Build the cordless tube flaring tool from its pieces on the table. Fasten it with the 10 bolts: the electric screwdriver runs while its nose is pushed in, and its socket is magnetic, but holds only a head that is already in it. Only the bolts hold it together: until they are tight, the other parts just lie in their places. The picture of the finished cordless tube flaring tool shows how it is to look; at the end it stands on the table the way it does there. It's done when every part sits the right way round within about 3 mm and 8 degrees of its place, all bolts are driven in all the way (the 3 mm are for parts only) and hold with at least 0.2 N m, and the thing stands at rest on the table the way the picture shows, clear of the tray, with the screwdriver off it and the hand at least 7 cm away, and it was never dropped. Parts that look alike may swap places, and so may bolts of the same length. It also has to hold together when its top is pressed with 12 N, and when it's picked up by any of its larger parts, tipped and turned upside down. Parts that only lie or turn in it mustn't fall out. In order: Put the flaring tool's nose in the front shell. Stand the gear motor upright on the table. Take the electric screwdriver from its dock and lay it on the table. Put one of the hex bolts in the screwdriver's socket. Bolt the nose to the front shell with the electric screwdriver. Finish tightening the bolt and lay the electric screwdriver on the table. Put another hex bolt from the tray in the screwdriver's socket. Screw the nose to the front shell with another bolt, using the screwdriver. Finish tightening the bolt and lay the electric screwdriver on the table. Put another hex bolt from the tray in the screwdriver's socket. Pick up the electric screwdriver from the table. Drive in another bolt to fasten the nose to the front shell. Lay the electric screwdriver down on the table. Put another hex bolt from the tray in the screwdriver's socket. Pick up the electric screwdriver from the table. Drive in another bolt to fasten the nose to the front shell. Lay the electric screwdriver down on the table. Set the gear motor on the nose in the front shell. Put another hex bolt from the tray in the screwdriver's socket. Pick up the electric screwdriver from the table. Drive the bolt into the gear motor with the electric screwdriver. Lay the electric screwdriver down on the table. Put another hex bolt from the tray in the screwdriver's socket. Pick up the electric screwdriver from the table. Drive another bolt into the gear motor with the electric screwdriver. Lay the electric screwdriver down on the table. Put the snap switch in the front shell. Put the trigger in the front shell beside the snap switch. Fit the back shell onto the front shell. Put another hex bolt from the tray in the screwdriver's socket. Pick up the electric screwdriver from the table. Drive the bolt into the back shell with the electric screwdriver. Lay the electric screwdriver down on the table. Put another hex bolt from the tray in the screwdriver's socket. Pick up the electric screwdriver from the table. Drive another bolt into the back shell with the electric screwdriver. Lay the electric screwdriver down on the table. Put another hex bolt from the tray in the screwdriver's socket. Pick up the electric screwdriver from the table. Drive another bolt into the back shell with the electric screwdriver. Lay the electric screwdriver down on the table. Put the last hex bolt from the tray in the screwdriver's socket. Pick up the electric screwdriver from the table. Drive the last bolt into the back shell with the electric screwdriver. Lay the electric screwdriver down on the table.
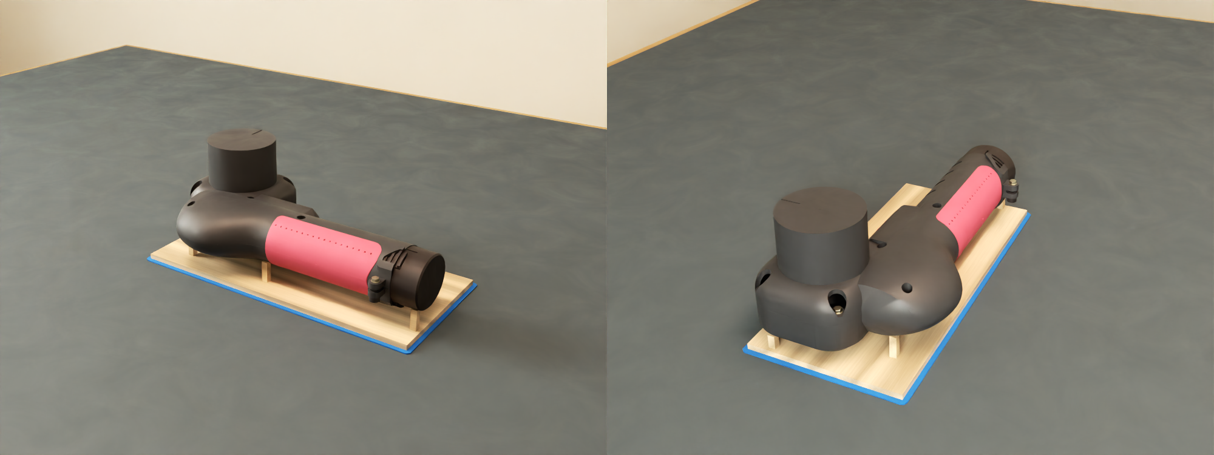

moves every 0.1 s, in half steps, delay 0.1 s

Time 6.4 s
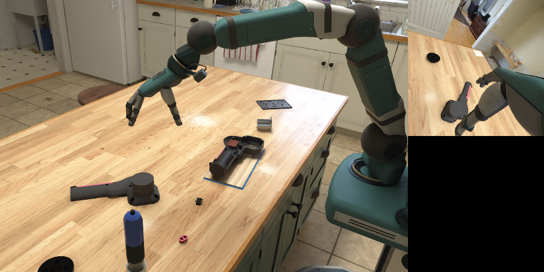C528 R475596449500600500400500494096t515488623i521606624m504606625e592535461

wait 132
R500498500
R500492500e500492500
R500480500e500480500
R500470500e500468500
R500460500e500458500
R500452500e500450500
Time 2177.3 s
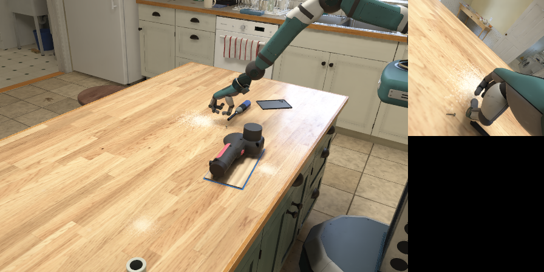C528 R524651581494600493406497535000t518536603i520552602m506544572e609531565

hold
hold
Rt500497501
hold
R500500500
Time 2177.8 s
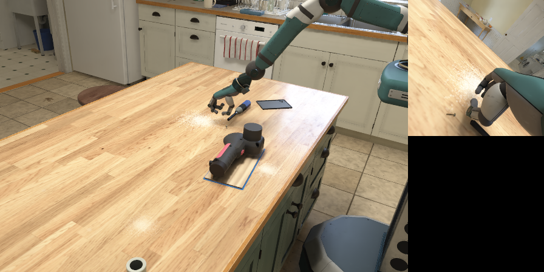C528 R524651581494600493406497535007t517531606i518563608m506544574e609531565

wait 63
R500500498
R507506491500498498500
R516514483500496496500
R525526472501494494500
R531534465501492492500
R527542468501492492500
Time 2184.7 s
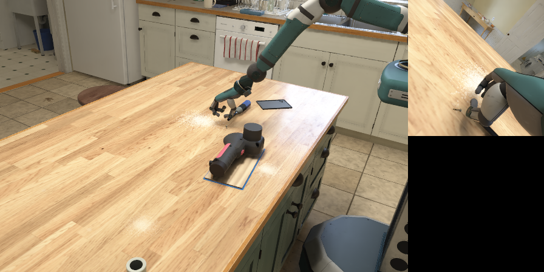C528 R527654578496600493406499533007t517531606i518563608m506544574e609532564

R520544478
R509536489
R502522496
hold
hold
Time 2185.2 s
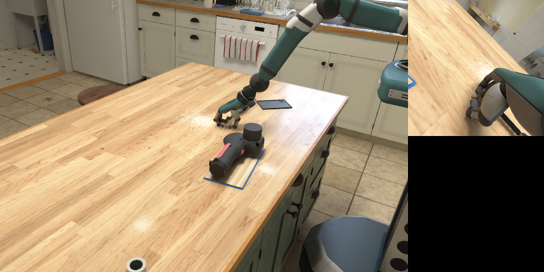C528 R531663573499600493404502530007t518531606i518562607m506544574e607536562

R502506500500500498500t500504500i500497501
Rt500505500i500496501
hold
Ri500496500
R504508498i500496500
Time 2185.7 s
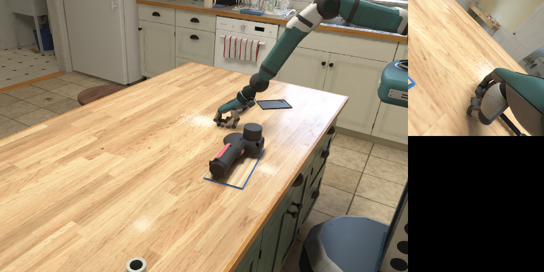C528 R531663574499600493404502530002t518535606i518561607m506544574e607536562

Rt500501500i500495500
Rt500496500i500502500
Ri500503501
Rt500502500i500496501
Rt500503501i500497502
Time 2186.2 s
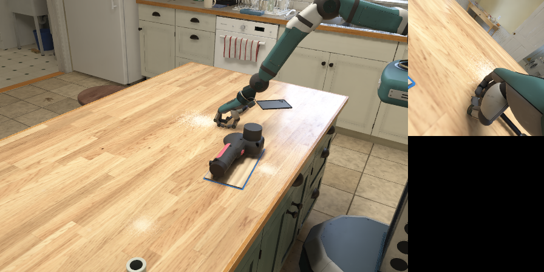C528 R531663573500600493405502530003t518534606i518560606m506544574e607536562

Ri500496501
Rt500503500i501495500
hold
hold
Rt500503500i500496500
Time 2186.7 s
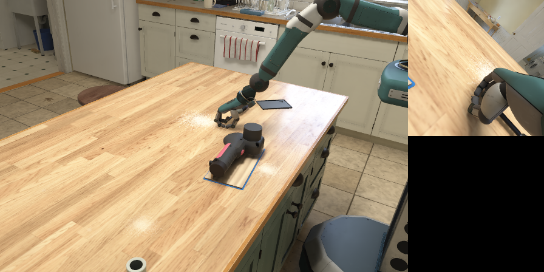C528 R531663573499600493405502530000t518538606i519556607m506544574e607536562

Ri500496500
Rt500503500
Rt500499500i500500501
Rt500501499i500498499m500500499
Rt501502498m500500497
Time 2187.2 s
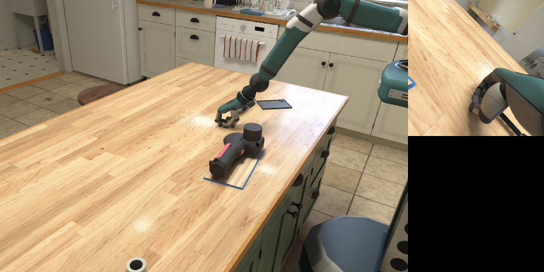C528 R531663573500600493404502530000t517540606i519554608m507544574e607536562

Ri501497499
R504506498m500500497
R504504498m500500497
R504502498i500497499m500500497
R504500500m500500497
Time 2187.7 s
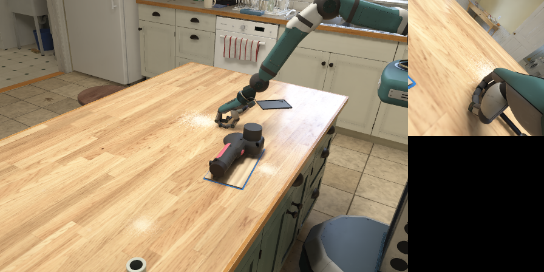C528 R531663573500600493405502530000t518540605i520553607m507544570e607536562

R504496500m500500497
R502492500t500502499m500500497
R500488500
R500484500
R500484500
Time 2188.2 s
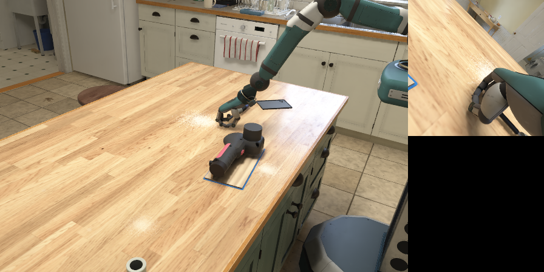C528 R531661573500600493404502529000t518540606i519553607m507544565e607535562

hold
hold
R500500500
hold
hold
Rt500503499i501497498
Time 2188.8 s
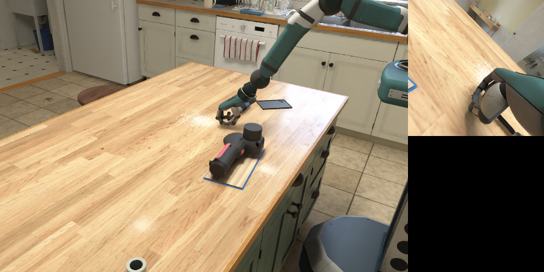C528 R531659573500600493404502529000t518540606i519553607m507544565e608533562

R498498502501502508500i501496498m500501499
R497496506501504516500m500501498
R499496508502506526500
R497496510501508532500t500504498
R499496510501508534500
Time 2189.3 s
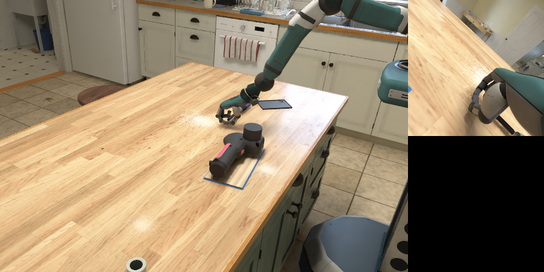C528 R530658574487599494406489532000t518540606i519553607m507545563e608533563

R499496512501508536500
R501496512501508536500
R503498514499508534500
R506504521500508524500
R512510527501506512500
